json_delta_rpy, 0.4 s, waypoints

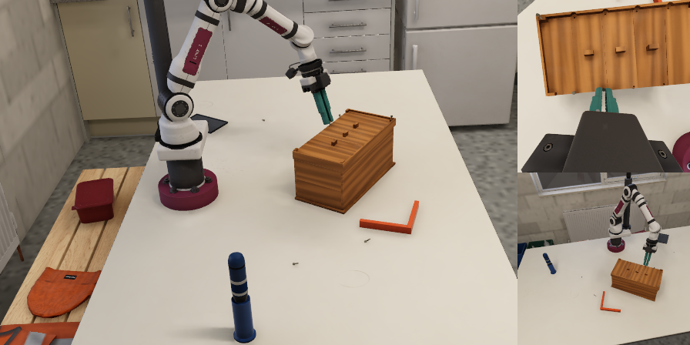R 408 122 165, 27 -19 -94, -68 -73 -4, 6. Camera 363 -1603 975, -8 87 -49, 100 5 -8

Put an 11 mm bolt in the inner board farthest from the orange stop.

{"arm": {"position": {"x": 0.1, "y": -1.0, "z": -2.7}, "grip": 0.00}}
